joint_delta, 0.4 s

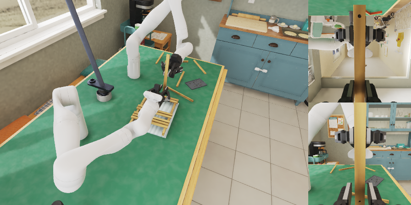R joints -44 86 -76 120 -39 21 134, 429 -25 249, -1 100 -1, 100 1 0, 24. L joints -12 38 -16 121 -87 80 -22, 429 22 329, 0 -100 -1, 100 0 0, 15. Camera 678 -801 889, -26 69 -67, 91 40 5

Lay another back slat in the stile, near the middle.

R500503500500500499501488 L500500500500500500500496
